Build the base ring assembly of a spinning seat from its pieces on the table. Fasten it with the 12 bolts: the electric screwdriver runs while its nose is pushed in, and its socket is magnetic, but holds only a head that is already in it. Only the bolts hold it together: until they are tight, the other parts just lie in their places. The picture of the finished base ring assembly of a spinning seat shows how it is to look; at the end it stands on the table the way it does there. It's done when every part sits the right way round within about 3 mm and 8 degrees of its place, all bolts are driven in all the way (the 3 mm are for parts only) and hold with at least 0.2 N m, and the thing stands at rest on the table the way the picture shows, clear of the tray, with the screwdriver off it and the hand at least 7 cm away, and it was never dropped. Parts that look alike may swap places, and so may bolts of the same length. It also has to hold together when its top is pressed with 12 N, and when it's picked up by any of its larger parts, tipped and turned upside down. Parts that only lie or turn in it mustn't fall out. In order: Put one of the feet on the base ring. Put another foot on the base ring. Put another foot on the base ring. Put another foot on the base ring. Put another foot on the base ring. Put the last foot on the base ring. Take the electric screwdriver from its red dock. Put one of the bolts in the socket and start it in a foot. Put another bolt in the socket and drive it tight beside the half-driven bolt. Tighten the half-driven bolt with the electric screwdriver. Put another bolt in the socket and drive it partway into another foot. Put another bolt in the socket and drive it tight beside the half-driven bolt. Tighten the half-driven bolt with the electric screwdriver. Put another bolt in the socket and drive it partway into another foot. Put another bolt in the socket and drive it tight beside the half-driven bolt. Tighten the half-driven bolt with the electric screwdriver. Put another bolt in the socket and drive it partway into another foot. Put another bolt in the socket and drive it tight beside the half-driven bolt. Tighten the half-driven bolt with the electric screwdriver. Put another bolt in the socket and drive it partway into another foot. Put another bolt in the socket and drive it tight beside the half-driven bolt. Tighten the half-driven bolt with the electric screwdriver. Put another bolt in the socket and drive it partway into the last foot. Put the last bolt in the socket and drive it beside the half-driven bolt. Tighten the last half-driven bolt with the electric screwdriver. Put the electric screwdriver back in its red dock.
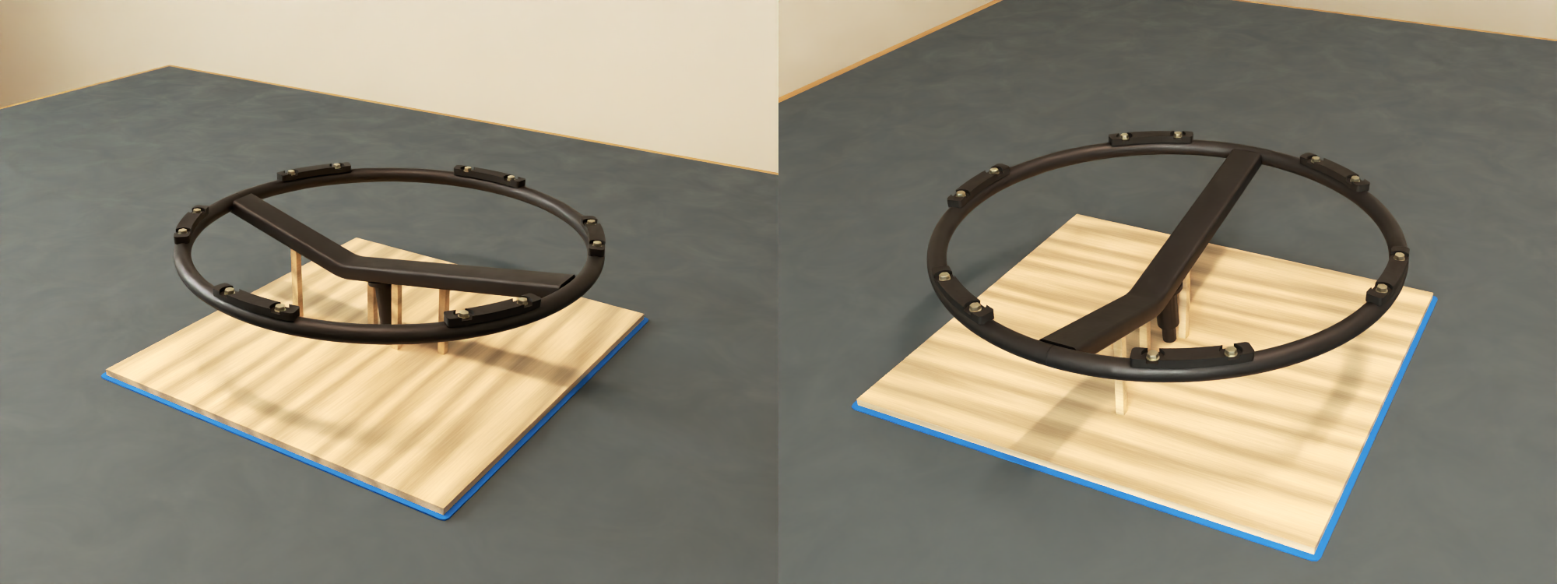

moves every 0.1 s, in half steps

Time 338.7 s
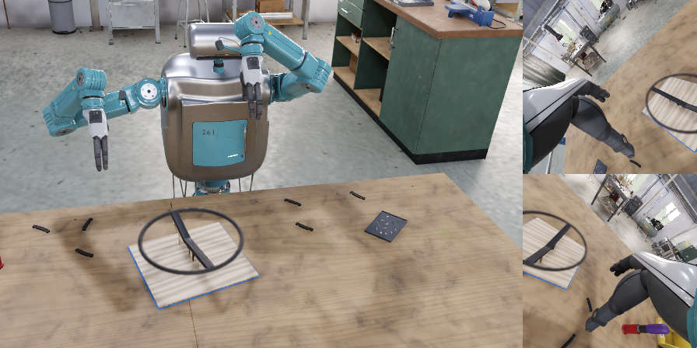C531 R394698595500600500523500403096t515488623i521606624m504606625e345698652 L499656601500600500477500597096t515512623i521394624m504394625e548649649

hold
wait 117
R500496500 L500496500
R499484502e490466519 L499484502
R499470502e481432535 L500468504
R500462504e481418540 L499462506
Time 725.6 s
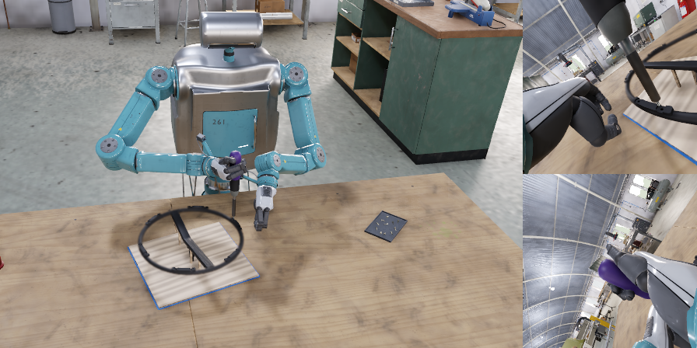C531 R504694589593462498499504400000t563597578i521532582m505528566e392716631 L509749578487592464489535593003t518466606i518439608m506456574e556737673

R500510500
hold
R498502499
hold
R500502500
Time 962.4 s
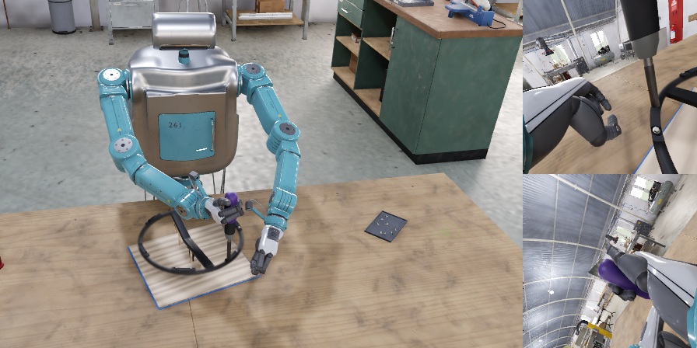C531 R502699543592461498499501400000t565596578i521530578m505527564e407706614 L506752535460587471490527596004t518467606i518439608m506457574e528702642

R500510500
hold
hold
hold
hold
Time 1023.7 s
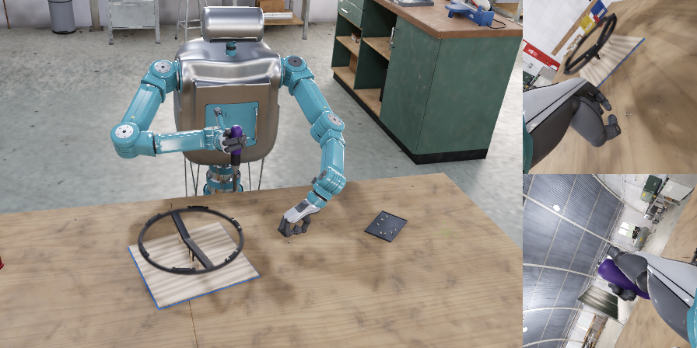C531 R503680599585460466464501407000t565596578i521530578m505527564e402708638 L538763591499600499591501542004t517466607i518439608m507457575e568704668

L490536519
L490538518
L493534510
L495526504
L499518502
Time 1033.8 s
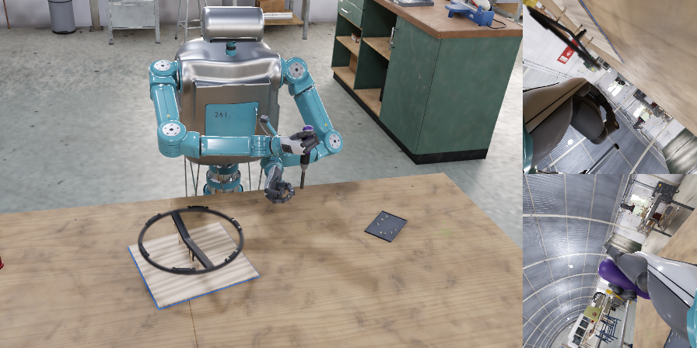C531 R557684619589460521524501403000t565596578i521530577m505527564e439703635 L536739609569497428572488569000t518459605i519446607m507455563e576739705

Lt500498500
hold
hold
hold
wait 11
R488498493
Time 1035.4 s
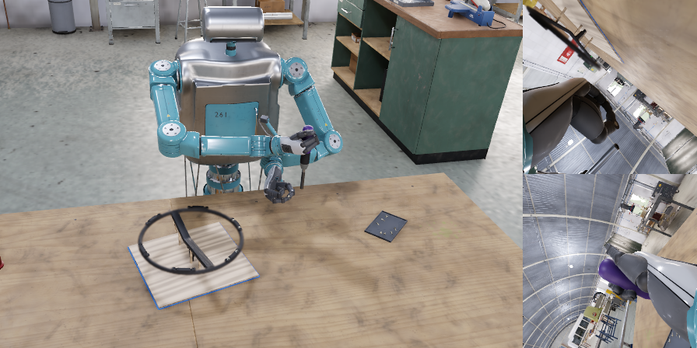C531 R557684619589460521524501403000t565596578i521530577m505527564e439703635 L536739609569497428572488569000t518459606i519446607m507455563e575739705

R473496487e473492492
R459500480
R453506477
R465514481
R482516490
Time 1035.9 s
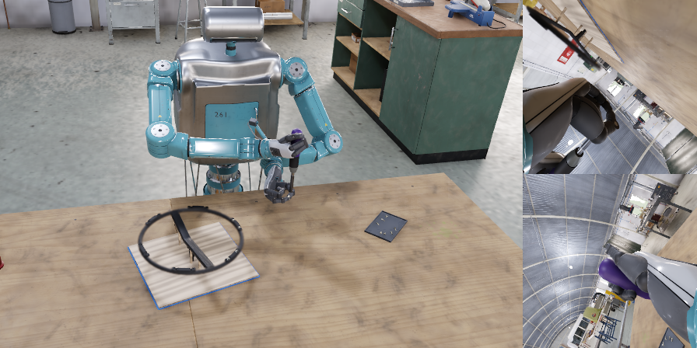C531 R547685614589460521524501403000t565596578i521530577m505527564e430704634 L536739609569497428572488569000t518459606i519446607m507455563e575739705

R495512497
hold
L500498500
hold
hold
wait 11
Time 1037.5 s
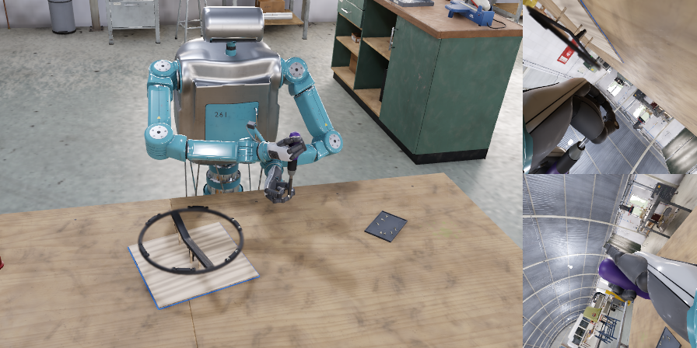C531 R547687614589460521524501403000t565596578i521530577m505527564e429705635 L536739609569497428572488569000t518459606i519446607m507455563e576739705

R502500501e501494498
R502506501
R502512501
R502516501
R504516502
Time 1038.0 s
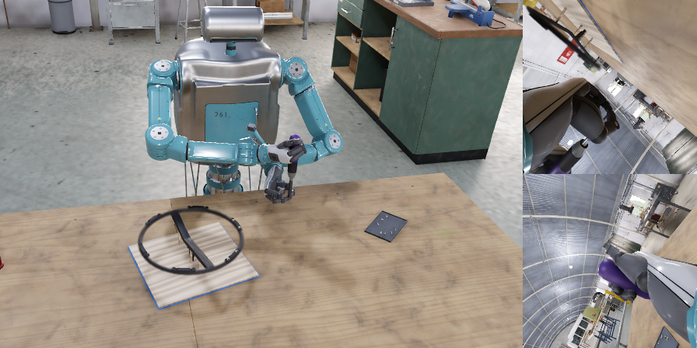C531 R547689614589460522524501403000t565596578i521530577m505527564e429706635 L536739609569497428572488569000t519459606i519447607m507455563e575739705

R504514502
R502516501 L500498500
R500508500
R498496499 Li501503498
R496488500 Lt498497498i500502500
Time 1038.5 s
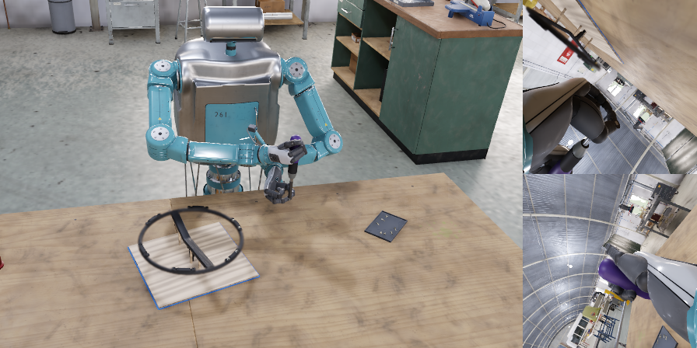C531 R548689614590461522524501403000t565596578i521530577m505527564e430707635 L536739609569496428572488569000t520459606i519447606m507455563e575739705

R496488500
R496486500 Lt499497498
R498482499e498486495 L500500500m500500501
R500482500 L500502500500500500500t500498499m500500502
R499484502 L500502500
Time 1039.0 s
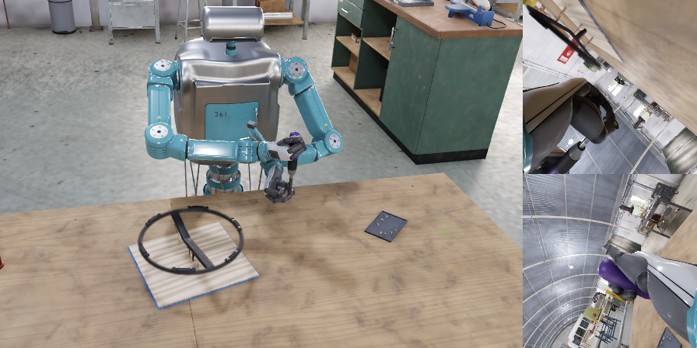C531 R547686614589460522524501403000t565596578i521530577m505527564e429705635 L536739609569496428572488569000t518458605i519447607m507455564e575739705

R499490502 Lt501498499i501503498
Lt500497499
hold
Lt500497499m500500499
hold
Li500503498
Lm500500499
hold
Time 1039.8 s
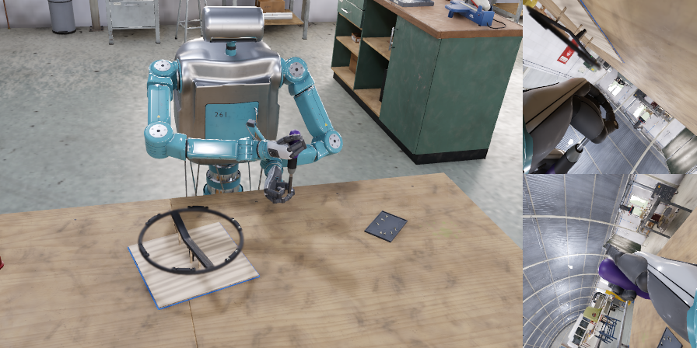C531 R547685614589460521524501403000t565596578i521530577m505527564e429704634 L536739609569496428572488569000t518458606i519447607m507455563e575739705

hold
hold
hold
hold
hold
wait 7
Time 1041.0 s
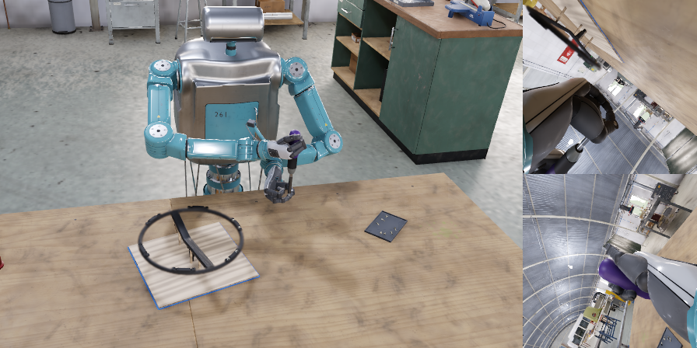C531 R547685614589460521524501403000t565596578i521530577m505527564e429704634 L536739609569496428572488569000t518458606i519447607m507455563e575739705

hold
hold
hold
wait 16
Lt501496498i501504498
R500494500 L499502502t502490494i502510494m500500502
